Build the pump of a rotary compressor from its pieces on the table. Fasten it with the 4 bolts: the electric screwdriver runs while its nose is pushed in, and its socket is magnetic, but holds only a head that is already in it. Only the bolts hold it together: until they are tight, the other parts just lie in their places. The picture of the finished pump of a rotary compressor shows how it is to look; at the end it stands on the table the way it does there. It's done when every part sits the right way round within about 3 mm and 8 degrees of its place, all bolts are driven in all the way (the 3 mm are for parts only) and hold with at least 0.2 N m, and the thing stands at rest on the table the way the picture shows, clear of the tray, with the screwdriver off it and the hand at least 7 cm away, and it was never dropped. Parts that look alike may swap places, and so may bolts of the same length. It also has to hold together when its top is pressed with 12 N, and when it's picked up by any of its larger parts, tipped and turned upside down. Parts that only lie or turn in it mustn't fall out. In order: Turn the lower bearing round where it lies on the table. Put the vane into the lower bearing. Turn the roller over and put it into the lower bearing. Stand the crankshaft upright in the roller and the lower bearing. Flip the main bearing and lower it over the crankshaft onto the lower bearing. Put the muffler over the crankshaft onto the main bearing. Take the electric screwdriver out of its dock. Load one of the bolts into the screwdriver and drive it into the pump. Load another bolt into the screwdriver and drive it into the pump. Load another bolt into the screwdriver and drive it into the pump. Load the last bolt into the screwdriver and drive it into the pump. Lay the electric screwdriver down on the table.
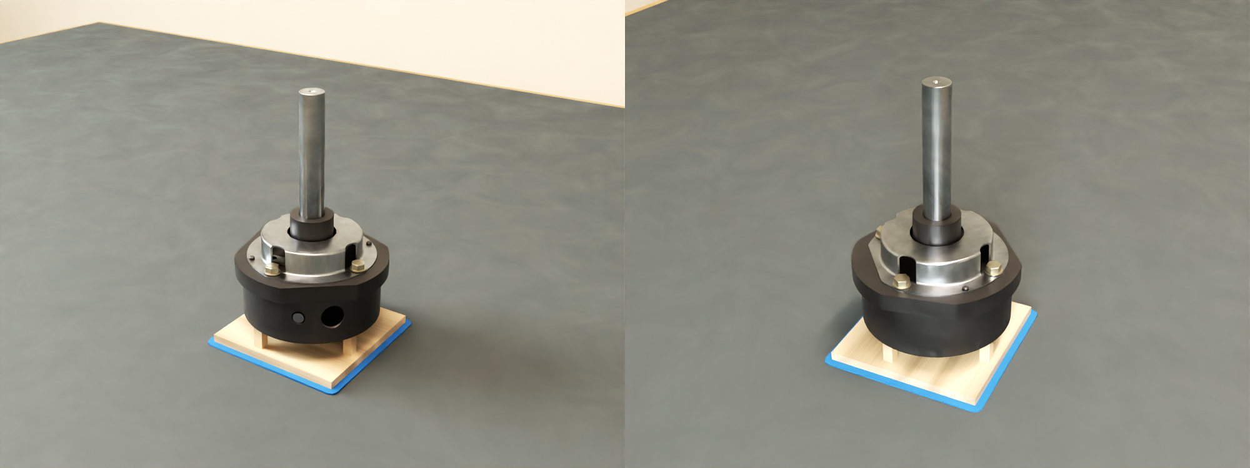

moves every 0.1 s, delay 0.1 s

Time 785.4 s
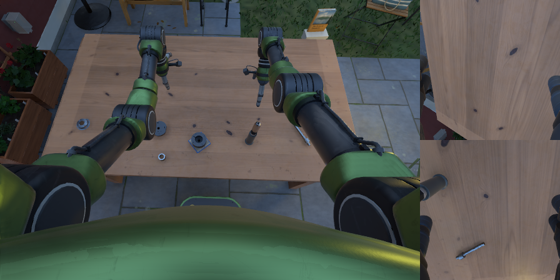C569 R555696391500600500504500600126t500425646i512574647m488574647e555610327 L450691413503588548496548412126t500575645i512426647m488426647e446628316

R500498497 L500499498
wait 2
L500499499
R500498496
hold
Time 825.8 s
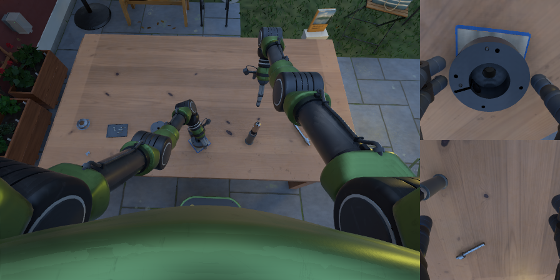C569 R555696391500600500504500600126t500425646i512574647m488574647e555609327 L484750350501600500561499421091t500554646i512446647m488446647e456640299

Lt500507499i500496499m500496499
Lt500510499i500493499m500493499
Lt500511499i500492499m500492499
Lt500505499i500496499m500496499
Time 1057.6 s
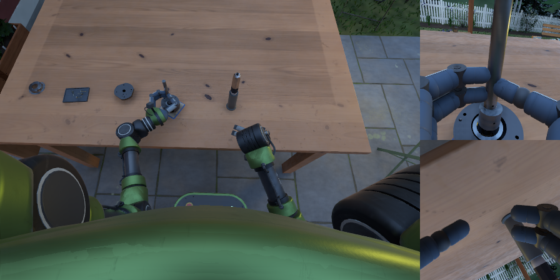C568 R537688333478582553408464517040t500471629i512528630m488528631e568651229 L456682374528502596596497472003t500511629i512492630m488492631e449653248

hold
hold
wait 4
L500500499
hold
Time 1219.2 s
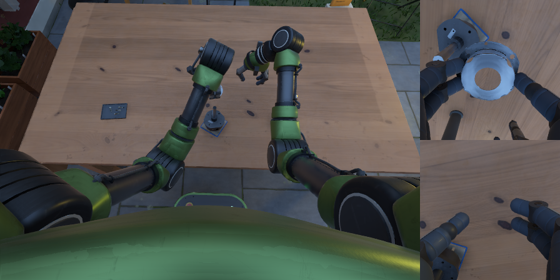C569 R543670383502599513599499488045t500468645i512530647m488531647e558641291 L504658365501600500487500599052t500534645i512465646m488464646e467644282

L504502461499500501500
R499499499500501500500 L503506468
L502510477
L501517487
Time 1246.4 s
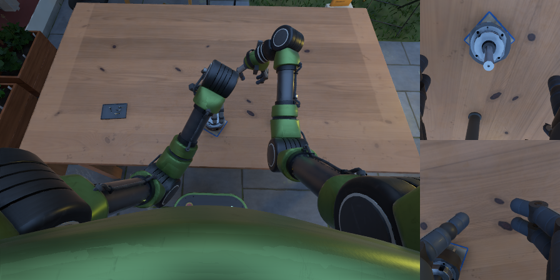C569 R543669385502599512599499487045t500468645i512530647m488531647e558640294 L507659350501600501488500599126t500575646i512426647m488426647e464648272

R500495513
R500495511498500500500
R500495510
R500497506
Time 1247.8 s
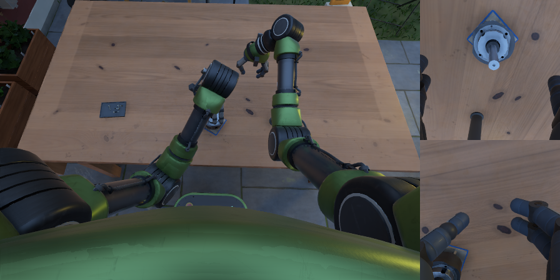C569 R543669389503600509599499487045t500468645i512530647m488531647e558636297 L505660348502600500487500599126t500575646i512426647m488426647e464649269

B461477500
R501500501 B470482500
B485490500
hold
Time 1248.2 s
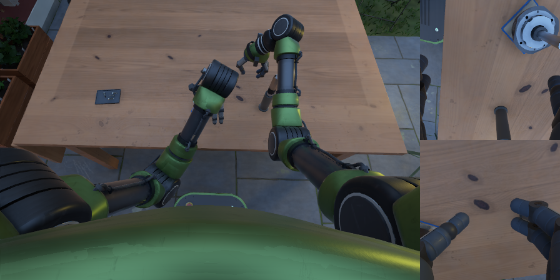C569 R548667390502599510599500487045t500468645i512530647m488531647e561636301 L511658349501600501488499599126t500575646i512426647m488426647e467649274

hold
hold
hold
hold
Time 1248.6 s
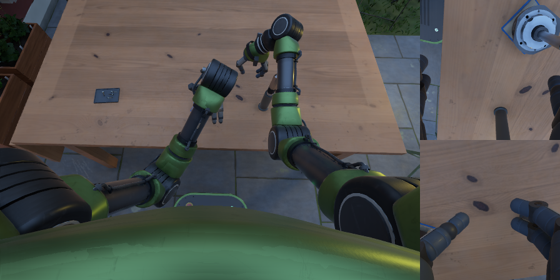C569 R540668390502600509599499487045t500468645i512530647m488531647e554636298 L502659349501600500488501599126t500575646i512426647m488426647e459648271

hold
L500500499
hold
hold
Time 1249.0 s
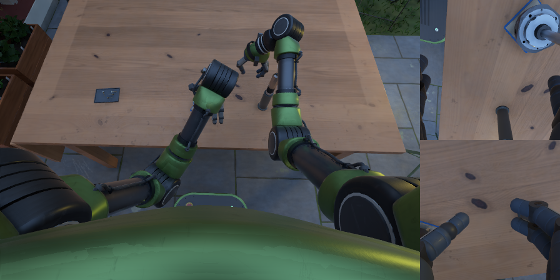C569 R544669390502600510599499485045t500468645i512530647m488531647e556637300 L506661350501600500490500599126t500575646i512426647m488426647e461650274

hold
hold
hold
hold
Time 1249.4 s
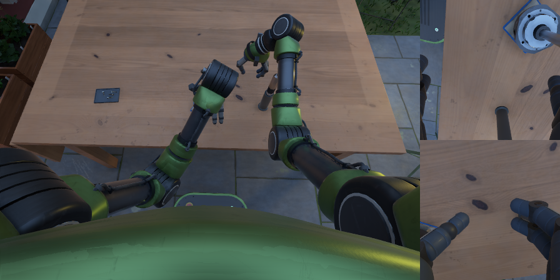C569 R540667390502600510599499487045t500468645i512530647m488531647e554636299 L502659349501600500488500599126t500575646i512426647m488426647e459648272

hold
hold
hold
hold
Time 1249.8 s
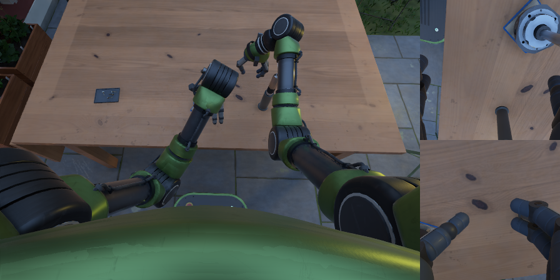C569 R548668391502600510599499487045t500468645i512530647m488531647e562636300 L510659350501600500488500599126t500575646i512426647m488426647e467649273

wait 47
R498500497501499500500 L497499500
R496501494503498501500 L493499502500499500500
R493503486508497502500 L485499505500497500500m500501500
R489505477513494503500 L476500508500494500500
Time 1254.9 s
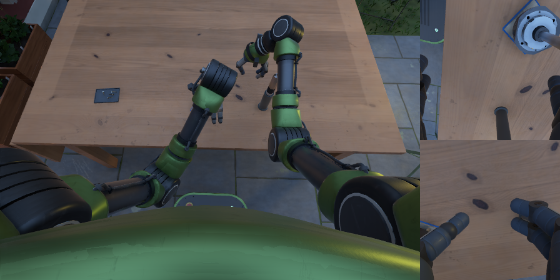C569 R547668389501599513599500488045t500468645i512530647m488531647e561638297 L508659351501600500487500599126t500575646i512426647m488426647e467649273

R488506466518491504500t500499500i500501500m500501500 L465501511501492500500t500497501i500502501m500503501
R489506454524488506500 L454502515501490501500t500487504i500510503m500510503
R496505445529486507500t500498500i500502500m500502500 L446504517501488501500t500478506i500517505m500516505
R507504440532485508500 L441506519500487501500t500469505i500524505m500524505
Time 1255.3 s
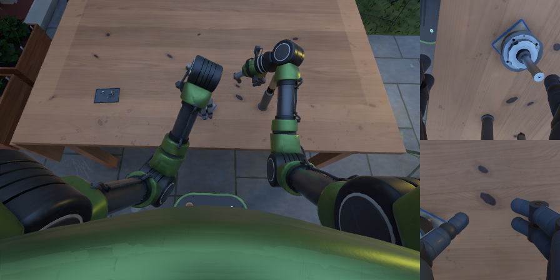C569 R535670376492593537600508502047t500467645i512531647m488531647e553648274 L487660355501600501477500597113t500564649i512434649m488435650e455649272

R519501442534484508500i500502500m500502500 L438509520500486501500t500480503i500515503m500515503
R530500448534485508500 L438511520500486501500t500482500i500515501m500515501
R538499459535485508500t500499500i500502500 L437513519500486501500t500495499i500505499m500505499
R544498471536486508500 L437515518500486501500t500491498i500508499m500508499
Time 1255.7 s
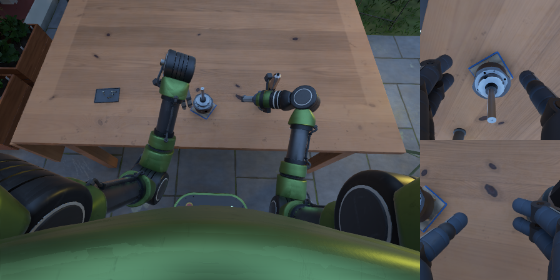C569 R552671360475570567596512524050t500466645i512533647m488533647e560653246 L474663363501600500461500592069t500540652i512453652m488454652e458650274

R547498482537487509500 L437516517500486501500t500499497i500502498m500502498
R548498491537489509500 L437516518500486502500t500491497i500508498m500508498
R545497497535491508500 L437516518500486502500t500496496i500505497m500505497
R540496501531493506500 L437516517500486501500t500483492i500517494m500517494
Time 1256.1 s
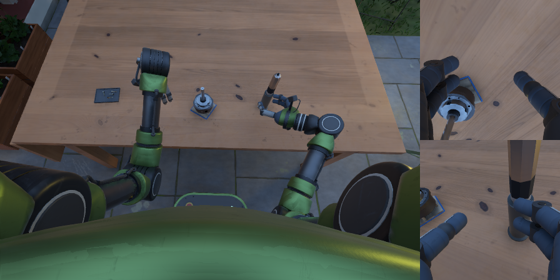C569 R565670356460539583591508540051t500466645i512534647m488533647e558653243 L456668369500600500448500586058t500534649i512459650m488460650e454649276

R531497502525495505500 L437516517501487501500i500516494m500516494
R521498502517496503500 L437517516500487501500t500484493i500516495m500516495
R512498501511498502500 L436518516500487501500t500497497i500505497m500505497
R505498501505499501500 L436518515500486501500t500496496i500505497m500504497
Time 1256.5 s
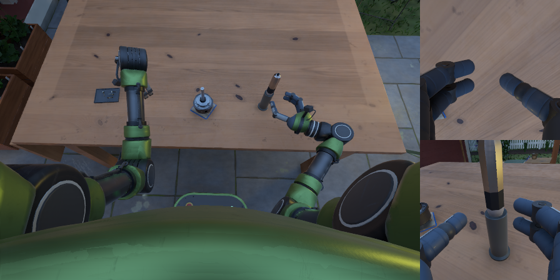C569 R575668356453512588588500547051t500466645i512534647m488533647e563653249 L431675376499600499434500575022t500517640i512478643m488478644e448648281

L436519514501486501500t500493488i500514481m500514481
R500499499 L436519515501486501500t500484477i500517479m500517479
L437520514501486500500t500497490i500506490m500507490
L437520514501486500500t500505501i500497502m500497502
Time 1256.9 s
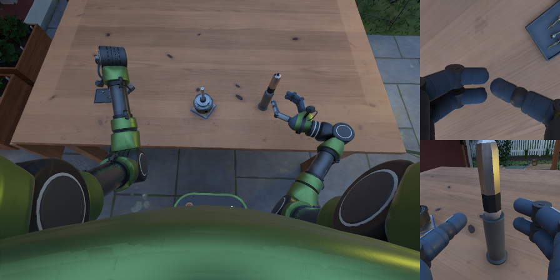C569 R576668357453510588588500547051t500466645i512534647m488533647e563653250 L410682381500600499423500563000t500505623i512492625m488493625e442645287

L438520513501486500500i500494505m500494505
L440520512501486500500t500505504
L446519510501487500500i500498501
L454518507501488500500t500501500
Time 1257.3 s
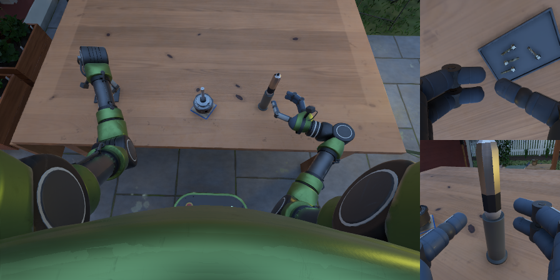C569 R576668357453511588588500547051t500466645i512534647m488533647e563653250 L390689386501600499413501550010t500514630i512487630m488487630e434640295

L465514505501490501500
L476510503501493501500
L485505501501496501500
R501500499
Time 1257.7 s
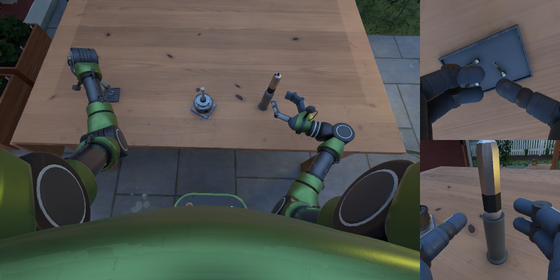C569 R576668356453511588588500547051t500466645i512534647m488533647e563653249 L380693387500600500409500542011t500514630i512487630m488487630e430637299

hold
hold
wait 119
R500499500 L500501499
R499500503 L500504499500499500500
